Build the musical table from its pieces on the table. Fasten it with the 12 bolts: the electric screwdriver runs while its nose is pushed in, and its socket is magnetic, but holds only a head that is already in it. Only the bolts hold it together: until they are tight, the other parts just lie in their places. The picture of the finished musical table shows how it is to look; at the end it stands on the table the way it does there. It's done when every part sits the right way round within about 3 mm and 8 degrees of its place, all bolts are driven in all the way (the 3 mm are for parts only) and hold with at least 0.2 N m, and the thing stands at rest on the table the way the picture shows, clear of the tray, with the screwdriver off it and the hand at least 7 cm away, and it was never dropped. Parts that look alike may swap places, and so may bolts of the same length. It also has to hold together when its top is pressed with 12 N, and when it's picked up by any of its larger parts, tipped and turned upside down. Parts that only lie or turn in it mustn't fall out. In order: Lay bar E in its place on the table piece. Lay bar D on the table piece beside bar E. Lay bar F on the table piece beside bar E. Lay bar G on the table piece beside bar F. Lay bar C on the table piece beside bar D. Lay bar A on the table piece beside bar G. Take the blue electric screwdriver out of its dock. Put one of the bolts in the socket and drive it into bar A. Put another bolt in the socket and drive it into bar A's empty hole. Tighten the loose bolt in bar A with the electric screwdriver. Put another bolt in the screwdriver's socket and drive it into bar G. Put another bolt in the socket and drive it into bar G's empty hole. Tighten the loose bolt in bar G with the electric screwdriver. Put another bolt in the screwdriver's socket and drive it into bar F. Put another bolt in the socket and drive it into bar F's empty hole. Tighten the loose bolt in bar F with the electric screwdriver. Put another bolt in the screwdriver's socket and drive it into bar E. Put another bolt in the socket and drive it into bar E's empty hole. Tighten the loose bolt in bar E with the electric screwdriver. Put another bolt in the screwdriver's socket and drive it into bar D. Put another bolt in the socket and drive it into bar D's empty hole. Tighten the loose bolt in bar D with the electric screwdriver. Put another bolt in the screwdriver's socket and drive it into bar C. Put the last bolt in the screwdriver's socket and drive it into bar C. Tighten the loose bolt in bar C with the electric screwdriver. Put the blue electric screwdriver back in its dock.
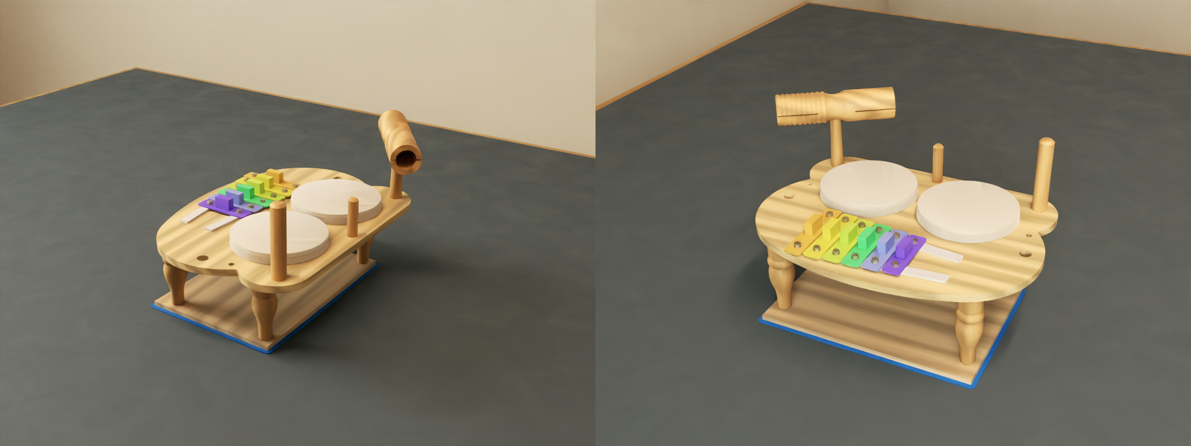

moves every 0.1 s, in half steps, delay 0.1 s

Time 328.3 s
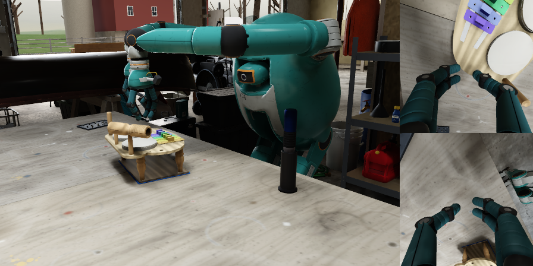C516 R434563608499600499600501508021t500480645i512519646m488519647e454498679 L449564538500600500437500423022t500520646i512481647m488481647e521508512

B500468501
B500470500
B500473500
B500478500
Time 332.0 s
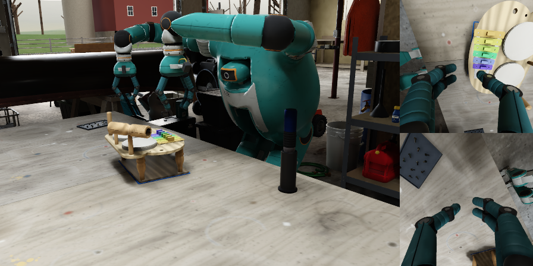C516 R423563621499600499600501508021t500480645i512519646m488519647e442498694 L485552515499600500411499455039t500529646i512473647m488473647e556502484

L576480440500520498500
L578478440500520498500t500503500i500497500m500497500
L579480437500520500500
L581484437500520500500t500503500i500497500m500497500
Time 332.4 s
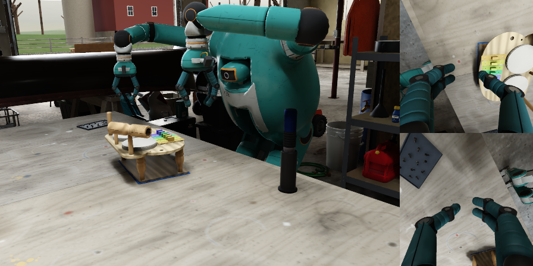C516 R423563621499600499600501508021t500480645i512519646m488519647e442498694 L502548502499600500405499469044t500531646i512470647m488470647e576499479

L578484440500520498500
L574484441500520498500t500503500i500497500m500497500
L574482441502520500500
L574478442500520500500t500503500i500497500m500496500
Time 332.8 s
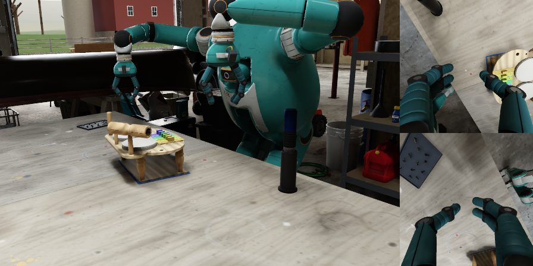C516 R423563621499600499600501508021t500480645i512519646m488519647e442498694 L521544486499600500401499486050t500535646i512467647m488467647e595495481

L574476442500520498500
L574480442500520498500t500503500i500496500m500496500
L574482442500520500500
L577484444500520500500t500503500i500497500m500497500
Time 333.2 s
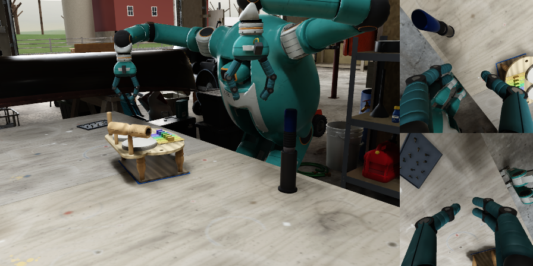C516 R423563621499600499600501508021t500480645i512519646m488519647e442498694 L537539473499600500400499501057t500537646i512464647m488463647e611490486

L577490444500518500500i500498500
L569496448500516500500t500502500i500498500
L549498462500512498500
L528498478500508498500
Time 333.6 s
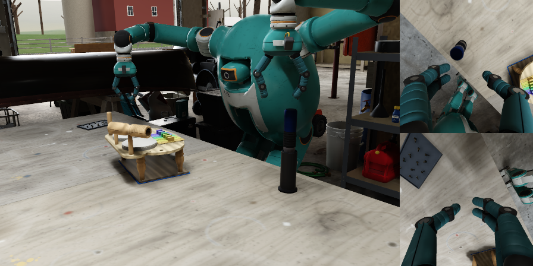C516 R424563621499600499600501508021t500480645i512519646m488519647e442498694 L551537463499600500401499512060t500539646i512462647m488462647e621485492

L510498490
hold
L500500500498500500500
hold
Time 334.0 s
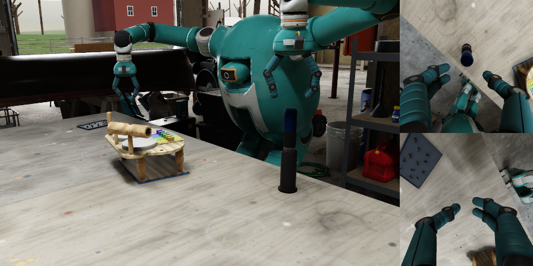C516 R423563621499600499600501508021t500480645i512519646m488519647e442498694 L553537461500600500401500514061t500540646i512461647m488462647e621485492

hold
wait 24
L500502498
L499508494
L498518488
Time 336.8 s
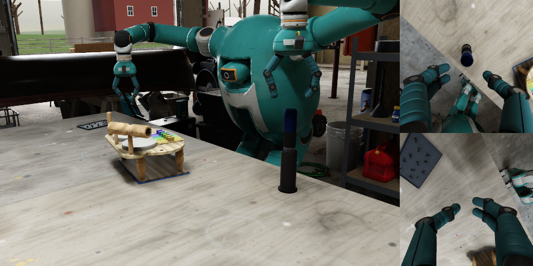C516 R423563621499600499600501508021t500480645i512519646m488519647e442498694 L553537461500600499401500514061t500540646i512461647m488462647e621485492

L497534482
L497550482502500500500
L498566488
L499574494
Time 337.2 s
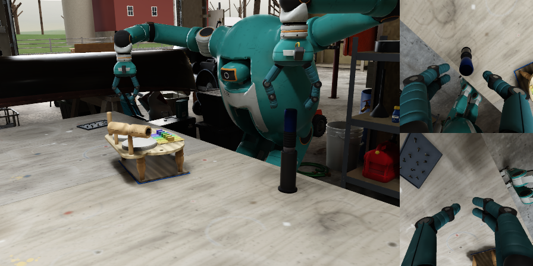C516 R423563621499600499600501508021t500480645i512519646m488519647e442498694 L553546458500600500401500514061t500540646i512461647m488462647e620487490

L500576498
L500572498
L500562500
L500546500
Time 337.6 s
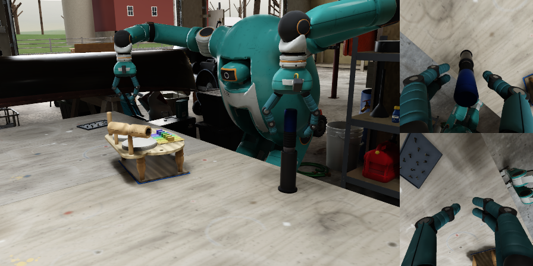C516 R423563621499600499600501508021t500480645i512519646m488519647e442498694 L552564457500600501401500514061t500540646i512461647m488462647e618490489

L500528500
L498514500
hold
L498500500
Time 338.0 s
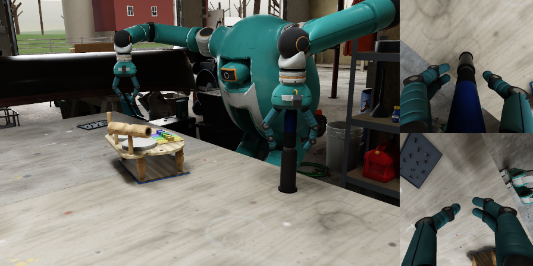C516 R423563621499600499600501508021t500480645i512519646m488519647e442498694 L552568457500600500401500514061t500540646i512461647m488462647e618491488

hold
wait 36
L498506502
L499510504
L501510504
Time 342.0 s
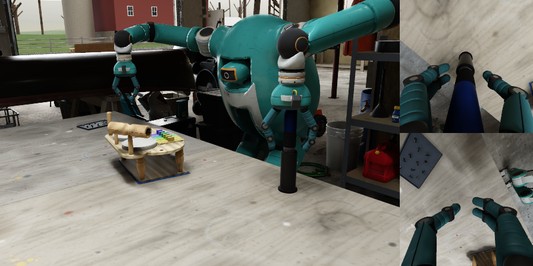C516 R423563621499600499600501508021t500480645i512519646m488519647e442498694 L552569458500600500401500514061t500540646i512461647m488462647e618492488

Lt500495500i500505500m500505500
hold
Lt500495500i500505500m500505500
Lt500495500i500505500m500506500
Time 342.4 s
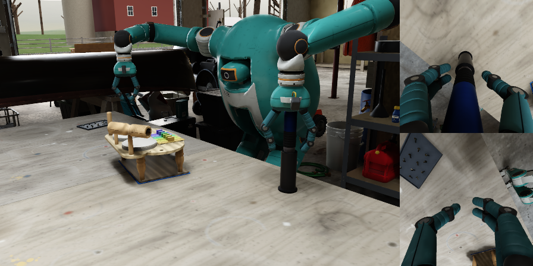C516 R423563621499600499600501508021t500480645i512519646m488519647e442498694 L552569458500600500401500514054t500536646i512465647m488465647e618492488

Lt500495500i500506500m500506500
Lt500495500i500506500m500506500
Lt500495500i500506500m500506500
Lt500495500i500506500m500506500
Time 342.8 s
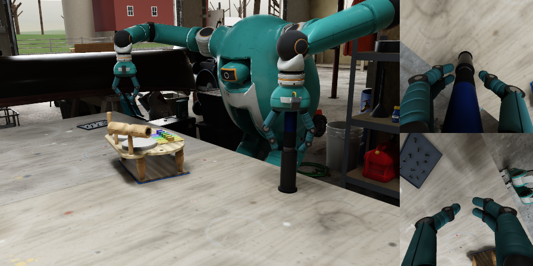C516 R423563621499600499600501508021t500480645i512519646m488519647e442498694 L552569458500600500401500514042t500531646i512471647m488471647e618492488

Lt500495500i500506500m500506500
Lt500495500i500506500m500506500
Lt500495500i500506500m500506500
Lt500495500i500506500m500507500
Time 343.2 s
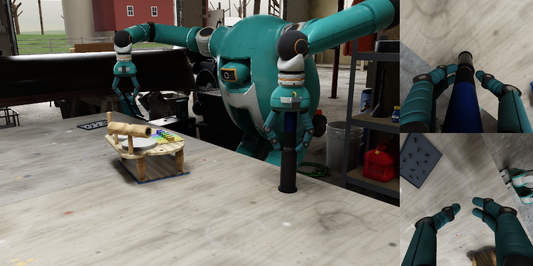C516 R423563621499600499600501508021t500480645i512519646m488519647e442498694 L552569458500600500401500514029t500524646i512478647m488478647e618492488

Lt500495500i500506499m500507499
Lt500495500i500501499m500507499
L498502500t500499500m500508499
Lt500493497i500507497m500508497
Lt500482493i500516495m500517494
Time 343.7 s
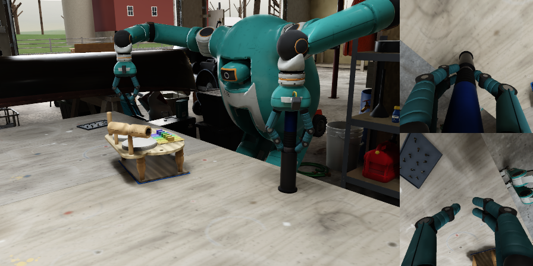C516 R423563621499600499600501508021t500480645i512519646m488519647e442498694 L552569458500600500401500514024t500521646i512479647m488480648e618492488

Lt500472486i500524491m500524489
L496504501t500471485i500525490m500526489
hold
L496502501
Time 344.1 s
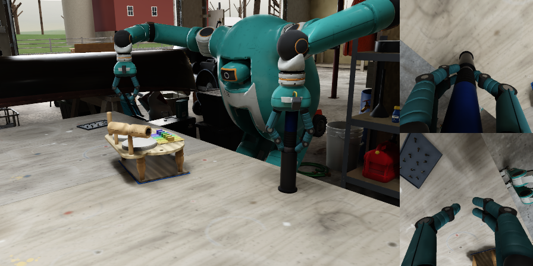C516 R423563621499600500600501508021t500480645i512519646m488519647e442498694 L553569458501600500401501514021t500519645i512480647m488481648e618492488

L500500500500500500500
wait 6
Li500525489m500526488
hold
hold
hold
L498502500
L496504501500500502500
hold
L496506501t500473486
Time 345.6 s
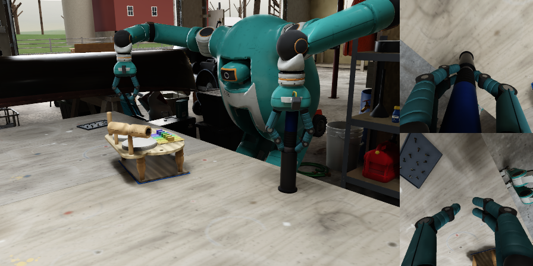C516 R424563621499600499600501508021t500480645i512519646m488519647e442498694 L553569458500600500401500514021t500519645i512480647m488480648e618492488

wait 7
Li500526489
hold
hold
L496504501
L496502499
L496496499
L496486501
L496472501
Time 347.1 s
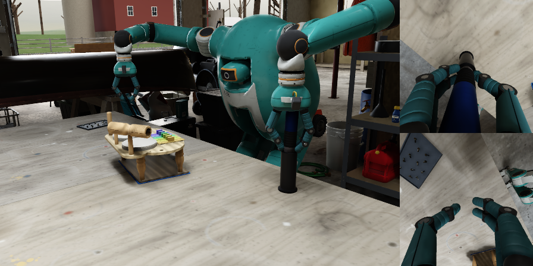C516 R423563621499600500600501508021t500480645i512519646m488519647e442498694 L552567458500600500401500514018t500517644i512482646m488483647e618491488

L495454503t500474487i500523490
L496448503m500522490
L498442500
L500438498500500502500m500523490
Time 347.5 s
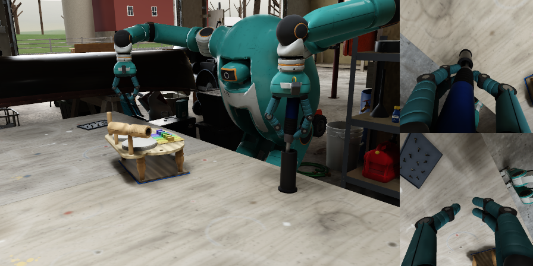C516 R423563621499600500600501508021t500480645i512519646m488519647e442498694 L552556458500600500401500514018t500517644i512482646m488483647e619489489

L500438500
L500442500i500524489
L500442502
L500446502
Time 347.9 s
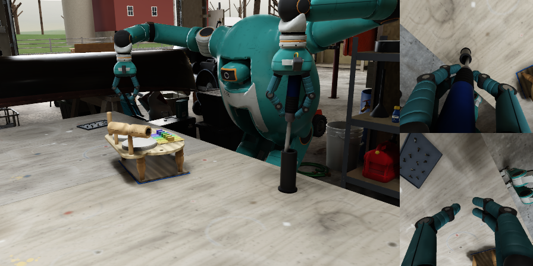C516 R423563621499600500600501508021t500480645i512519646m488519647e442498694 L552545458500600500401500514018t500517644i512482646m488483647e620487491

L500460502
L502476500m500522490
L502490500
L500496500
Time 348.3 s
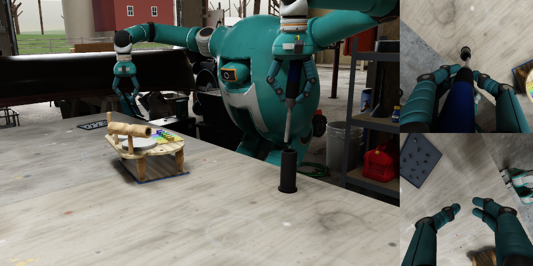C516 R423563621499600500600501508021t500480645i512519646m488519647e442498694 L552539458499600500401499514018t500517644i512482646m488483647e620486491

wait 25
Li500525488
hold
hold
hold
hold
hold
hold
hold
hold
hold
hold
hold
R494502501500496500500
R485506505500488500500
